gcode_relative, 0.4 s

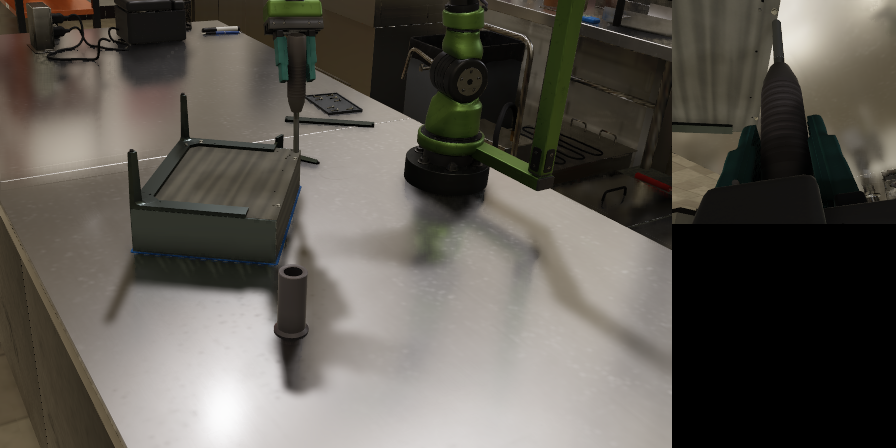R 335 -36 241, 11 42 -90, -97 26 0, 37. Camera 977 1098 604, -49 -75 -44, -85 52 5

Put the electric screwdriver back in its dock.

G91 G1 X37.4 Y50.0 Z14.0 A-0.1 B0.0 C0.4 S27.1
